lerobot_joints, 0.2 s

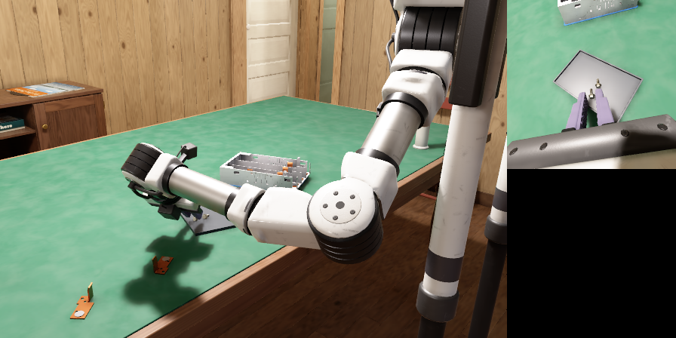R joints -103 53 90 99 83 82 75, 623 209 790, 27 -66 -71, -93 -38 0, 15. Torso joints 675. Base. Camera -82 785 1224, 63 -69 -35, -74 -68 0
{"j1.pos": -103.4, "j2.pos": 53.1, "j3.pos": 90.4, "j4.pos": 98.7, "j5.pos": 83.3, "j6.pos": 82.3, "j7.pos": 75.1, "grip.pos": 14, "t1.pos": 674.6, "forward.pos": 0.0, "left.pos": 0.0, "turn_left.pos": 0.0}

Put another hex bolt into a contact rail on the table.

{"j1.pos": -103.1, "j2.pos": 52.5, "j3.pos": 91.2, "j4.pos": 98.6, "j5.pos": 84.1, "j6.pos": 81.4, "j7.pos": 75.0, "grip.pos": 14, "t1.pos": 674.6, "forward.pos": 0.0, "left.pos": -0.1, "turn_left.pos": 0.0}
